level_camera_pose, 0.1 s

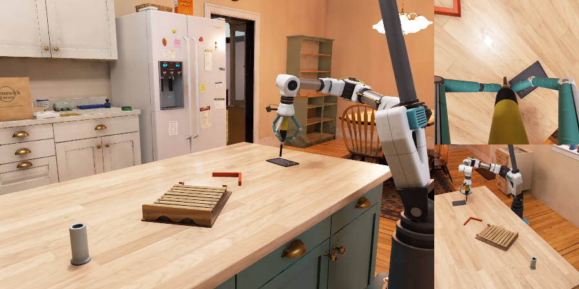R 307 325 1586, -7 99 13, 53 -7 85, 20, tips 0 -17 166, 13 7 166, -15 8 166. Base. Camera 446, 0 20 98, 100 1 0
R577581646493599513553493585020t500500500i500500500m500500500 B500500500

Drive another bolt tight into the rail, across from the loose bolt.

R584585659497600507549495587005t500522484i481490485m527482476
